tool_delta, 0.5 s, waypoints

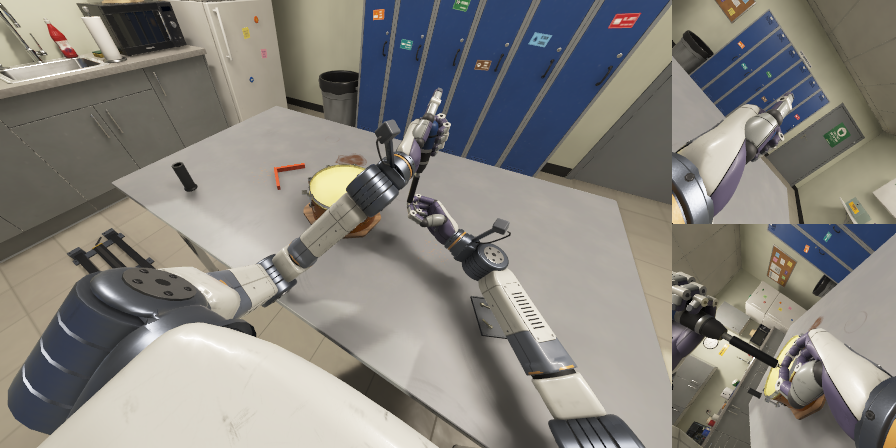R 179 397 427, -97 -14 22, 22 -2 97, 0, tips 18 41 106, 19 54 107, 7 45 63, -11 43 56, -22 42 51. L 242 197 429, 98 -15 9, 11 13 -99, 0, tips 66 -95 80, 22 -42 76, 5 -41 74, -11 -38 71, -28 -41 72. Base. Head 32 48. Camera 562, 0 74 67, 100 0 0

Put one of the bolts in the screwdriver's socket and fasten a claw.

R499500500500500500500t501513493i504485488m500500500r500499500l500500500 L503511499478503497500t498499500i500501496m500499496r499498496l500500499 B500500500
